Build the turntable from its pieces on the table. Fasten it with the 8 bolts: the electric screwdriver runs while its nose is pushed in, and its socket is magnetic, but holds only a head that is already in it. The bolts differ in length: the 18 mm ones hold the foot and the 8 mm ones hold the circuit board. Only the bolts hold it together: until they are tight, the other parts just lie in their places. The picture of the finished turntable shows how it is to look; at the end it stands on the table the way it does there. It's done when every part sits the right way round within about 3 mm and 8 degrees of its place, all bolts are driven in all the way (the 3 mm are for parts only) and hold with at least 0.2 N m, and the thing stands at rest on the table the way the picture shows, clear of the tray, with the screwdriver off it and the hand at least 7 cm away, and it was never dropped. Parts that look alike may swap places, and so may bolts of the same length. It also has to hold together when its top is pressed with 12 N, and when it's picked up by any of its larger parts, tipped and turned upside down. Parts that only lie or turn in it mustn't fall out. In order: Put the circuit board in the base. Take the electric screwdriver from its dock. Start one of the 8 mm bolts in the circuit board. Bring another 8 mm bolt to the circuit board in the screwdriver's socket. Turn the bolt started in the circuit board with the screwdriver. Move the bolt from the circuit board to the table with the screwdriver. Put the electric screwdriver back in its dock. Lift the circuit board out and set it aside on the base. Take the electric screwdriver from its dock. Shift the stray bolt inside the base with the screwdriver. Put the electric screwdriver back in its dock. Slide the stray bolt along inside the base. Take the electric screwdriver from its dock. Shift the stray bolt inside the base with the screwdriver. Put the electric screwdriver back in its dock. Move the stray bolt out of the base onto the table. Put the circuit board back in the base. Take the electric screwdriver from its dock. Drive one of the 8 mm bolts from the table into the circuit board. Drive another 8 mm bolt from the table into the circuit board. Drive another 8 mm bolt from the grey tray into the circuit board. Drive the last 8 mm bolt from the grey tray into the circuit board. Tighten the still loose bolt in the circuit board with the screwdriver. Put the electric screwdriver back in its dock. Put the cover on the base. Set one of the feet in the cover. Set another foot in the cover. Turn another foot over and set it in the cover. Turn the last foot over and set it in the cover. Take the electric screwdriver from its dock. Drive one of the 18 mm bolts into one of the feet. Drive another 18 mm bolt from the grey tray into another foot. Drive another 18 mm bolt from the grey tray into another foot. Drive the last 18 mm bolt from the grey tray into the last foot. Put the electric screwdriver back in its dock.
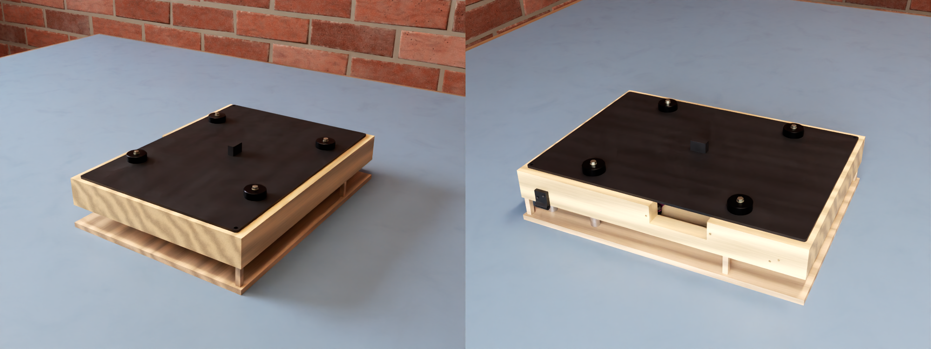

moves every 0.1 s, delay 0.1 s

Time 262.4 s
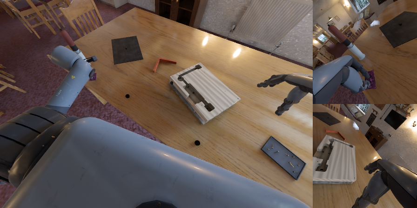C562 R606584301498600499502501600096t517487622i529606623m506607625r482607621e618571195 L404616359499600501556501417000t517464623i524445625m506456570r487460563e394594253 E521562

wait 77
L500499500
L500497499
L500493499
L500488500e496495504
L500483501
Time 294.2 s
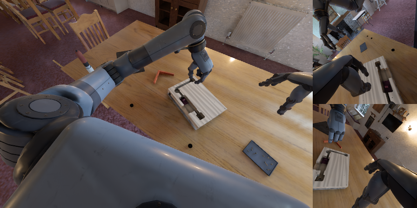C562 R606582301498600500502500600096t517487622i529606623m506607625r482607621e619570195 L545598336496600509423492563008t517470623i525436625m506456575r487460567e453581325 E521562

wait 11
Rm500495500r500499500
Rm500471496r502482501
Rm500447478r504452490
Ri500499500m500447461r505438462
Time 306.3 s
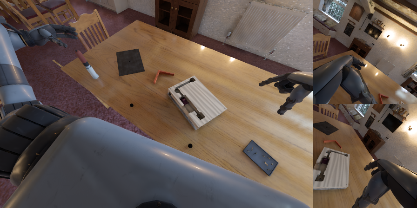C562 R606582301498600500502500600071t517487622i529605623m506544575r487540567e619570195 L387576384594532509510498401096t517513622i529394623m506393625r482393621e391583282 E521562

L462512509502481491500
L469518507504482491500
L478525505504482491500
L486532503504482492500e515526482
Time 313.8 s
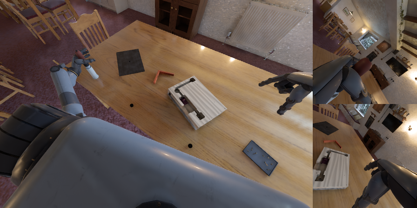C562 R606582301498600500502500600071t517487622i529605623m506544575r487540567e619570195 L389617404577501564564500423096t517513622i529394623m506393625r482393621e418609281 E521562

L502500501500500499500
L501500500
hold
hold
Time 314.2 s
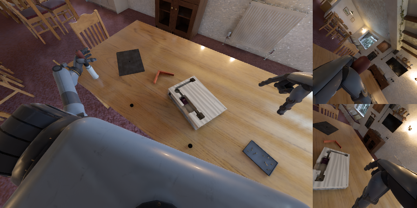C562 R606582301498600500502500600071t517487622i529605623m506544575r487540567e619570195 L390617404577500564564500423096t517513622i529394623m506393625r482393621e418609281 E521562

hold
Lt501499500i500502501
Lt505487504i497527503m500513500r500504501
Lt513459502i495557488m500545490r502526500
Lt515438491i495562457m500561465r505565475
Lt513442482i498534443m500550445r505563449
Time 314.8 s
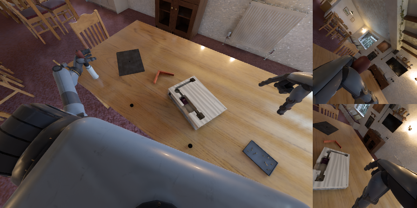C562 R606582301498600500502500600071t517487622i529605623m506544575r487540567e619570195 L390617404577500564564500423040t526488626i525439620m506424621r484411622e418609281 E521562

Lt508463481i500508457m500523456r502538443
Lt504482487m500505474r500507462
Lt501491491i500499490m500500488
Lt500491491i501497490m500498488r499497487
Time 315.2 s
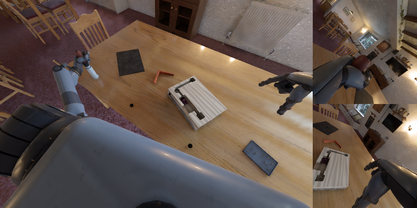C562 R606582301498600500502500600071t517487622i529605623m506544575r487540567e619570195 L390617404577500564564500423000t537443608i524462575m506462575r488466571e418609281 E521562

Lt500495496i501497489m500496489r499496486
Li501496488m500496489r499495486
Lt500496498i501495487m500495488r499494485
Lt500494496i501494487m500494487r499493485
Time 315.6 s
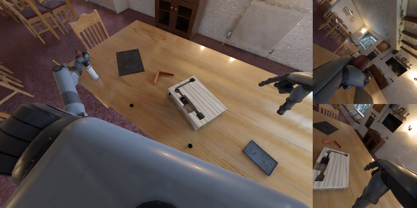C562 R606582301498600500502500600071t517487622i529605623m506544575r487540567e619570195 L390617404577499564564500423000t537442605i524462574m506463573r488466569e418609281 E521562

L498500498t500493496i501494486m500494486r499492485
L498500499t500492495i501493486m500494485
Lt499492495i501493485m500493485r499491484
Lt499491495m500492485
Lt499491494m500492484r499491483
L498500498t498490494i501493485
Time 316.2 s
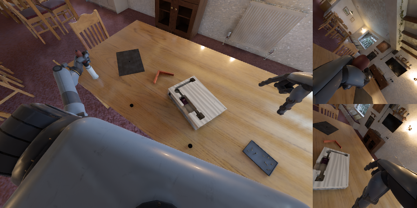C562 R606582301498600500502500600071t517487622i529605623m506544575r487540567e619570195 L390617405577499564564500423000t538440604i524462573m506463572r488466569e418609282 E521562

Lr499491483
Lt498489493m500492484r499491483
Li501494484r499491482
Lt498488493m500492483
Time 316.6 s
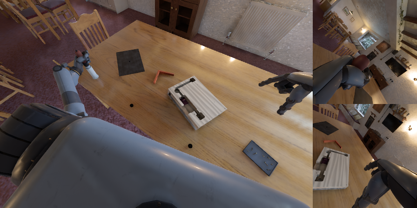C562 R606582301498600500502500600071t517487622i529605623m506544575r487540567e619570195 L390617404577499564564500423000t538439603i524462573m506464572r488467568e418609282 E521562

Lt498488492r499491482
Lt498487492r499491482
Lt497487491i501494483
Lt497486491
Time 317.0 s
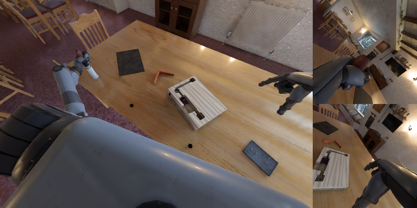C562 R606582301498600500502500600071t517487622i529605623m506544575r487540567e619570195 L390617405577499563563500423000t538438603i524462573m506464571r488468567e418609282 E521562

Lt497486490r499490482
Lt497485490
Lt497485489
Lt497484489i501495482
Lt497484488r499490481
hold
Lt497483487
Li501495481
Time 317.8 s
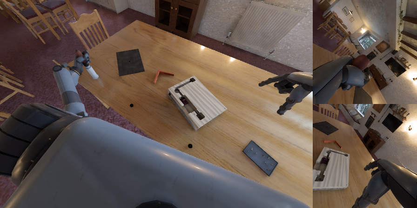C562 R606582301498600500502500600071t517487622i529605623m506544575r487540567e619570195 L390617405577499563563501423000t538438603i524462573m506465571r488468566e418608282 E521562

Lt496483487
hold
hold
Li501495480
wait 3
Lt496483488i501496479
Ri500499501
Rt500506502i499489502
Rt500511502i499483500 L498498497
Rt500512501 L498494498
Rt500511499i499490492 L498488498e493499492
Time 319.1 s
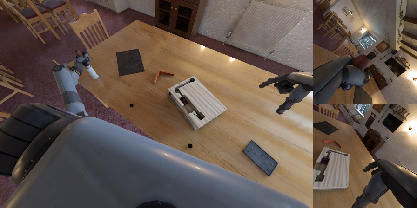C562 R606582300498600500502500600056t517495624i528591625m506544575r487540567e619570194 L390617404577499563563500423000t538438603i524462573m506465571r488468566e418609281 E521562

Rt500509494i500490486 L498479498t495483487r499490482
Rt500512487i499490486 L499472499t497490493
Rt500512486i499490492 L500468499t498494496
Rt500511489i499490497 L500465499
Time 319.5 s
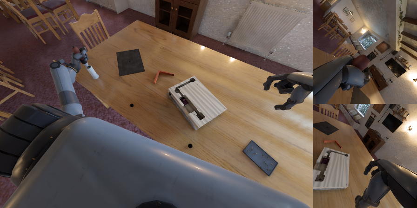C562 R606582301498600500502500600034t517510615i527577610m506544575r487540567e619570195 L390608405577499564564500423000t538439604i524463572m506465570r488469565e415608278 E521562

R501500499t500510495i499489500 L502463499t498493496
Rt500510498i499488500 L502462498t498491495
Rt500511500i500495500 L508467494499503501500t498492496
R500500500i500495500 L515476489499505501500t498491495m500490486r499489484
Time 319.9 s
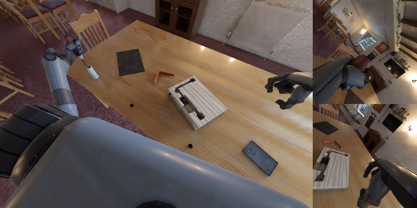C562 R606582300498600500502500600017t517521608i526565609m506544575r487540567e619570195 L390594404577499564564500423000t538441604i524464572m506466570r488469565e412607276 E521562

R500500500t500506500 L523486483499508501500t499493497m500489486
Rt500501500i500499500 L531493477500511501500t499494497
Rt500500498i499493497m500500499r500500499 L536497473500513500500
Rt501507496i499488494m500500497r500500497 L539499472500513500500t498493496m500489487
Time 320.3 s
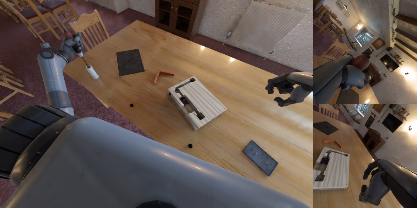C562 R606582301498600500502500600007t517530608i525561609m506544575r487540567e619570195 L403587395585500553553500415000t539442605i524464571m506466570r488469565e411608268 E521562

Rt502513494i499486492 L540499472501514501500t498493496r499489485
Rt501510496i499493496m500500497r500500497 L540498473501514501500
Rt499497503i501510505m500500502r500500502 L540498474500514500500t498494497
Rm500500503r500500503 L540498474500514500500m500489487
